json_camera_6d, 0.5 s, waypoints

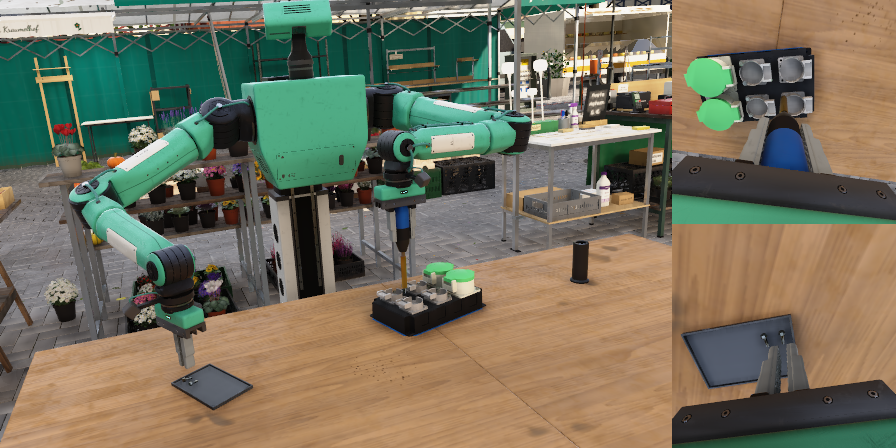R -306 280 1156, 7 96 27, -73 -13 67, 8. L 156 25 1327, 9 96 25, -94 16 -29, 36. Base. Camera 600, -7 -96 -27
{"right": {"position": [-0.306, 0.280, 1.156], "rotation": [-0.678, 0.249, -0.692, -0.732, -0.133, 0.669], "gripper": 0.008}, "left": {"position": [0.156, 0.025, 1.327], "rotation": [0.320, 0.211, -0.923, -0.943, 0.159, -0.291], "gripper": 0.036}, "base": [0.000, 0.000, 0.000]}

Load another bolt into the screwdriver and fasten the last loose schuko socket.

{"right": {"position": [-0.304, 0.289, 1.158], "rotation": [-0.676, 0.248, -0.694, -0.733, -0.131, 0.667], "gripper": 0.009}, "left": {"position": [0.154, 0.029, 1.329], "rotation": [0.321, 0.211, -0.923, -0.943, 0.159, -0.291], "gripper": 0.000}, "base": [0.000, 0.000, 0.000]}
